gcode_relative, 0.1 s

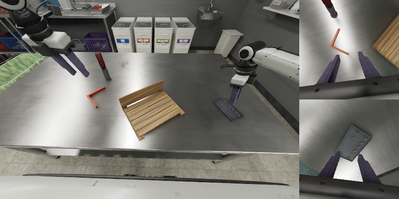R 510 -457 96, -18 -26 -95, 69 -72 6, 54. L 514 329 255, 20 -4 -98, -17 -98 1, 56. Base. Head 2 51. Camera 146 2 527, 63 2 -78, 3 -100 0

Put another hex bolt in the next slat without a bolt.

T1 G91 G1 X1.2 Y6.6 Z-1.7 A-3.6 B1.9 C5.3 S14.4
